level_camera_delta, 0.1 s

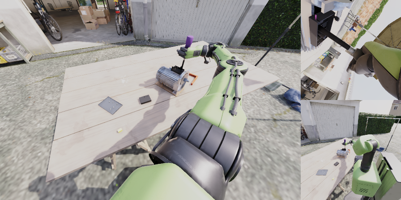R 190 298 683, -63 6 77, -77 5 -64, 0, tips 11 59 119, 19 46 119, 5 45 75, -9 36 66. Base. Head -48 50. Camera 569, 0 76 64, 100 0 0

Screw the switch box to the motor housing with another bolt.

R500504501499501499500t510523486i502487493m500500497r500502495 B500500500 E500500
